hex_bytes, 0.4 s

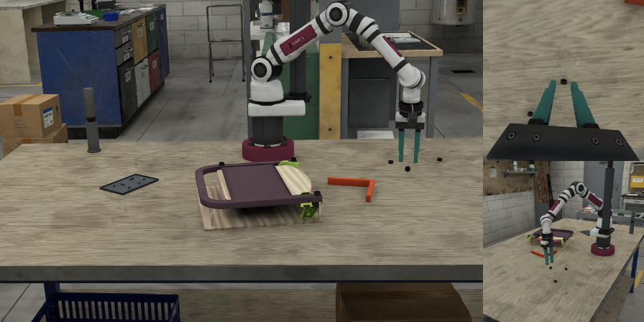R 478 591 1896, 2 100 9, -96 0 26, 30. Camera 635, -1 29 96, 100 3 0

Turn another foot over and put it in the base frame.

82C7F58368055158039F1
